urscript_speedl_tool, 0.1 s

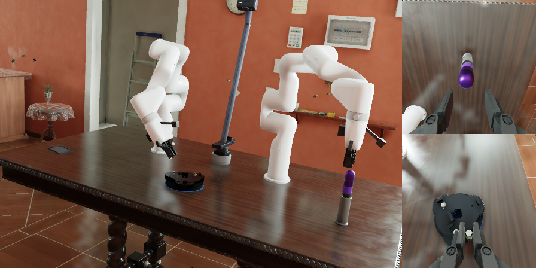R -88 501 1737, 59 76 -28, -44 1 -90, 14. L 577 398 1468, -1 100 0, -46 0 -89, 52. Camera 649, 2 23 97, 100 -9 0

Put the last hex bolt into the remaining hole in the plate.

speedl(in_tool([0.077, 0.015, 0.182, -0.12, 0.47, 0.09]), a=5) # right
rq_move(255) # right
speedl(in_tool([0.000, 0.000, 0.000, 0.00, 0.00, 0.00]), a=5) # left
rq_move(107) # left
